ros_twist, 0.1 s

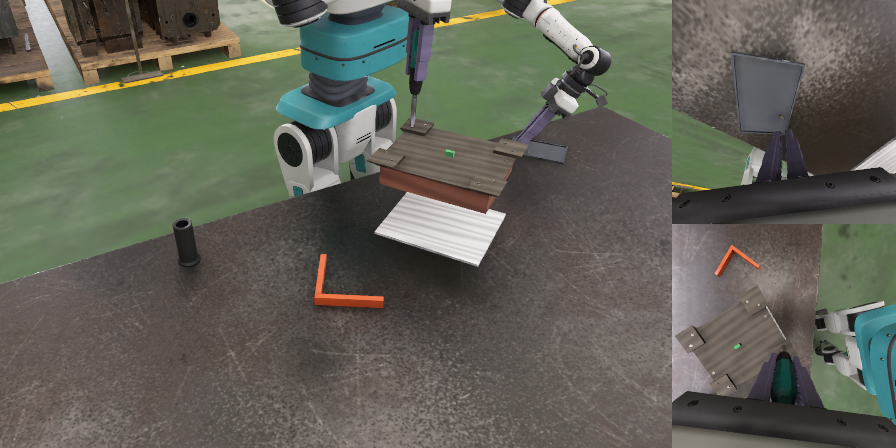R 343 -145 323, -1 -3 -100, -92 40 0, 27. L 434 242 44, -40 -31 -86, 60 -80 1, 8. Base. Camera 1045 -1125 802, -56 58 -59, 72 69 0

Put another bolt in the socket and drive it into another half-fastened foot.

right_twist: {linear: {x: 0.003, y: 0.003, z: 0.008}, angular: {x: 0.00, y: 0.00, z: 0.00}}
right_gripper: {position: 0.000}
left_twist: {linear: {x: 0.000, y: 0.000, z: 0.000}, angular: {x: 0.00, y: 0.00, z: 0.00}}
left_gripper: {position: 0.009}
cmd_vel: {linear: {x: 0.000, y: 0.000}, angular: {z: 0.00}}
